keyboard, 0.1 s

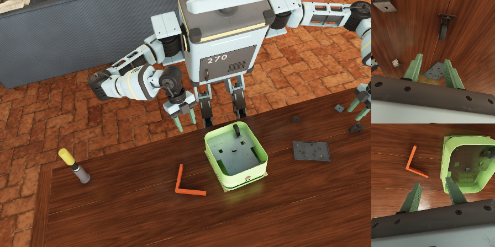R -104 829 680, 14 97 -22, 84 0 55, 51. L 607 986 793, -34 93 -11, 23 -3 -97, 44. Base. Camera 1862, -10 77 63, 99 13 0

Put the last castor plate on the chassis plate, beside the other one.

L> d17 f7 w1 q1
